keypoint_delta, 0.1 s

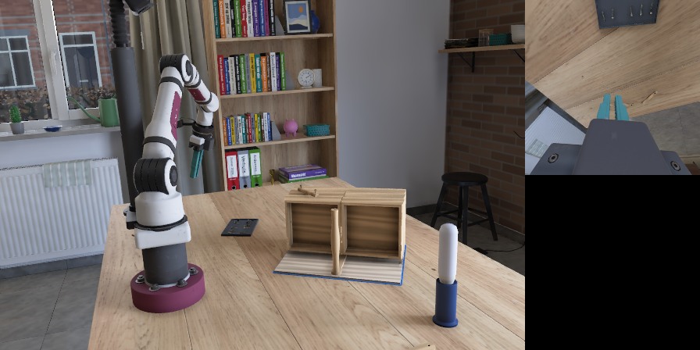R -246 342 1493, -28 95 16, -33 6 -94, 8. Camera 523, -1 23 97, 100 6 0

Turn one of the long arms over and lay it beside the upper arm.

R457513517486495507487497497
